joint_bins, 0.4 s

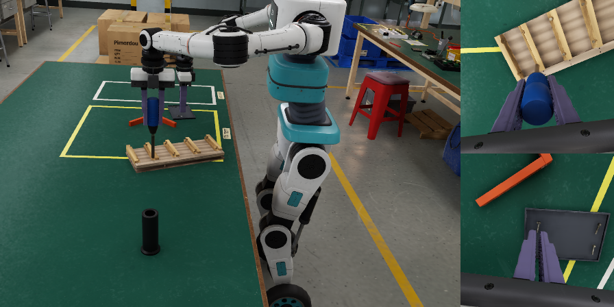R joints 60 39 -80 95 -114 84 44, 456 -184 39, 0 0 -100, 21 -98 0, 6. L joints 89 42 -97 88 -91 83 -34, 514 238 161, 1 1 -100, -98 -18 -1, 35. Torso joints 399. Base. Camera 315 1519 724, -4 -89 -46, -100 0 7

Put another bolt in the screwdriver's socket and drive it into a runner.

123 124 126 118 124 121 125 16 128 128 128 128 128 128 128 0 128 128 128 128
